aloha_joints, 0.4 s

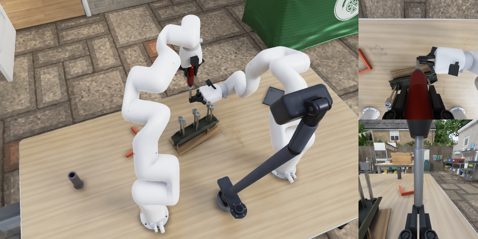R joints -4 37 10 117 91 83 -154, 531 -49 130, 1 100 1, 100 -1 0, 3. L joints 24 27 20 65 -9 90 42, 532 -30 333, -1 0 -100, 0 -100 0, 34. Camera -383 346 1256, 57 -19 -80, -35 -94 -2
[0.422, 0.473, 0.345, 1.131, -0.151, 1.570, 0.734, 0.38, -0.078, 0.650, 0.175, 2.047, 1.585, 1.449, -2.692, 0.03]

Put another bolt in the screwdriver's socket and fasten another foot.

[0.420, 0.473, 0.344, 1.126, -0.150, 1.573, 0.730, 0.00, -0.078, 0.650, 0.176, 2.047, 1.585, 1.450, -2.692, 0.00]
